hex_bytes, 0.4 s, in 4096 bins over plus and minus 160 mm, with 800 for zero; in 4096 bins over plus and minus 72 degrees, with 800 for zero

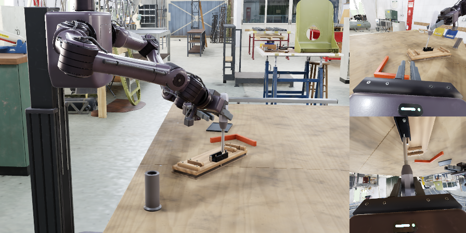R 168 333 1467, 61 54 58, -69 0 72, 29. L 139 408 1763, 49 19 -85, -86 0 -50, 13. Base. Camera 1265, 0 22 97, 100 0 0

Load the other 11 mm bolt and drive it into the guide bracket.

8307F1817800800800FFF800800800800800800E1A800800800
